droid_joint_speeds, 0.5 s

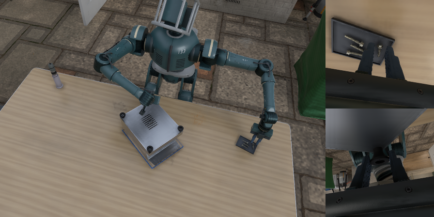R joints 102 21 -106 94 -42 93 68, 325 -51 167, -64 -1 -77, 0 -100 1, 32. L joints 90 92 -107 83 -84 64 -21, 374 597 37, 17 -3 -98, 18 98 0, 20. Torso joints 317. Base. Camera 1210 154 1332, -58 -9 -81, -23 97 6

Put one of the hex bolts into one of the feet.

[0.00, 0.00, 0.00, 0.00, 0.00, 0.00, 0.00, 0.58, -0.07, -0.04, -0.04, -0.03, 0.02, -0.11, 0.04, 0.85, 0.000, 0.000, 0.000, 0.000]
